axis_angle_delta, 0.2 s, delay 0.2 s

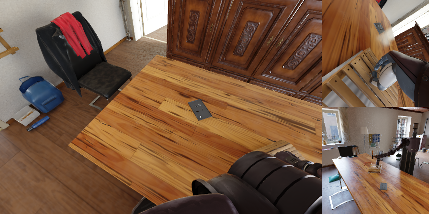R 69 -576 71, 1 -21 -98, 100 5 0, 0, tips 15 31 90, 15 48 91, 5 37 57, -8 35 50, -18 34 45. Base. Head -24 53. Camera 116 -34 735, 55 -24 -80, -41 -91 0

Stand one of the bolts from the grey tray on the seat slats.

position: 0.0 0.0 0.1; gripper: 0.5; thumb: 0.0 -0.4 0.0; index: -0.1 0.4 0.0; middle: 0.0 -0.1 0.4; ring: 0.0 -0.1 0.5; little: 0.0 0.0 0.1
base: 0.0 0.0 0.0
